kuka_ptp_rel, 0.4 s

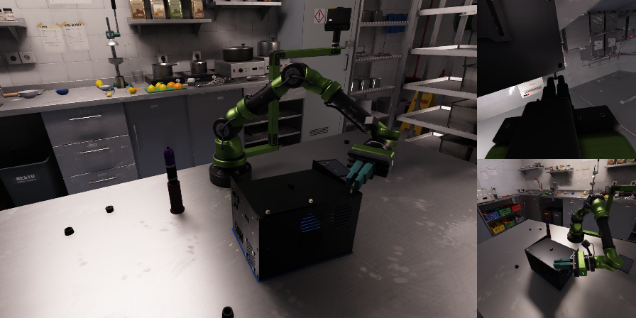R joints -39 47 -8 78 -105 109 -90, 509 93 210, 38 -90 -20, 92 39 1, 8. Camera 886 -369 524, -83 38 -42, 43 90 -3

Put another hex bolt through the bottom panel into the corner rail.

PTP_REL {A1 0.06, A2 0.45, A3 0.09, A4 0.05, A5 0.08, A6 -0.16, A7 0.57}
GRIP(0.1)
